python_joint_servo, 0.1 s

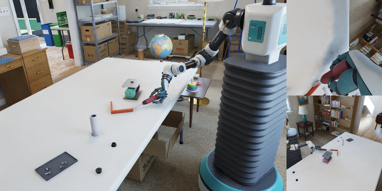R joints -8 35 104 53 -41 -134, 489 -372 47, 92 -22 -31, -1 82 -58, 23, tips 17 31 123, 23 68 125, 7 69 124, -10 43 56, -22 42 51. Torso joints 357. Base. Camera 1282 652 682, -52 -74 -43, -81 59 -4
arm.servo_j([-0.137, 0.614, 1.817, 0.933, -0.721, -2.332])
arm.gripper.move(0.023)
arm.move_thumb(0.017, 0.031, 0.123)
arm.move_index(0.023, 0.068, 0.125)
arm.move_middle(0.007, 0.069, 0.124)
arm.move_ring(-0.010, 0.043, 0.056)
arm.move_little(-0.022, 0.042, 0.051)
torso.move(0.357)
base.move(0.000, 0.000, 0.000)

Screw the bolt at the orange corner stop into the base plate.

arm.servo_j([-0.118, 0.618, 1.797, 0.954, -0.727, -2.352])
arm.gripper.move(0.008)
arm.move_thumb(0.015, 0.047, 0.118)
arm.move_index(0.023, 0.061, 0.124)
arm.move_middle(0.006, 0.056, 0.119)
arm.move_little(-0.021, 0.041, 0.051)
